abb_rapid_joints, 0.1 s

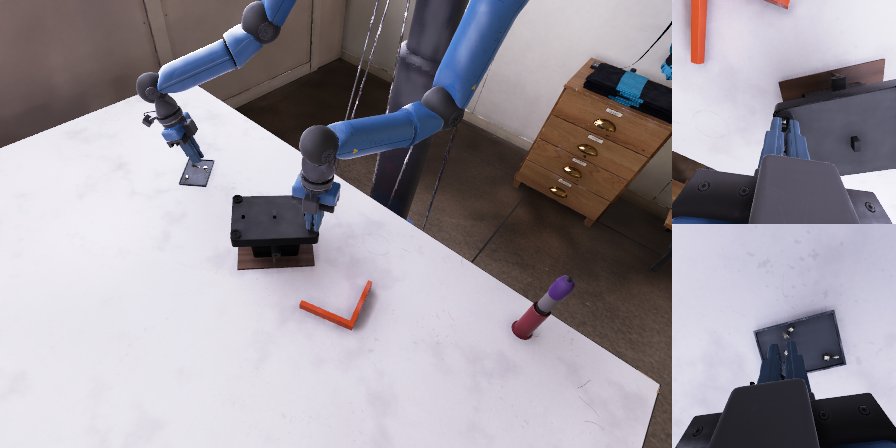R joints 27 24 47 9 -89 -154, 457 -365 46, -20 28 -94, 82 58 0, 9. L joints -17 7 91 0 -98 42, 460 100 133, 0 0 -100, 42 -91 0, 8. Torso joints 804. Base. Camera 935 495 835, -54 -38 -75, -65 75 9
T_ROB_R: MoveAbsJ [26.7,24.1,47.2,9.4,-89.1,-153.6], vmax, fine, tool0;
T_ROB_R: g_MoveTo 9.1;
T_ROB_L: MoveAbsJ [-17.0,6.6,90.9,-0.1,-97.6,41.6], vmax, fine, tool0;
T_ROB_L: g_MoveTo 7.6;
Set_torso [803.8];
Set_base [0.0,0.0,0.0];

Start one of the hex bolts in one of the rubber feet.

T_ROB_R: g_MoveTo 9.6;
T_ROB_L: MoveAbsJ [-17.0,6.5,90.7,-0.1,-97.3,28.1], vmax, fine, tool0;
T_ROB_L: g_MoveTo 0.0;
Set_base [0.0,-0.1,0.0];
